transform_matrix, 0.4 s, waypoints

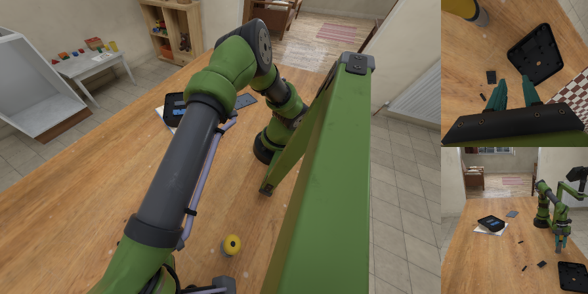R 63 543 164, -1 21 -98, -72 67 15, 33. Camera 16 436 537, 29 -51 -81, -87 -49 0
matrix: -0.691 -0.723 -0.006 0.063 -0.708 0.675 0.208 0.543 -0.147 0.148 -0.978 0.164; gripper: 0.033

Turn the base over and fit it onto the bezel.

matrix: -0.481 -0.872 0.091 0.067 -0.813 0.483 0.324 0.574 -0.327 0.082 -0.942 0.119
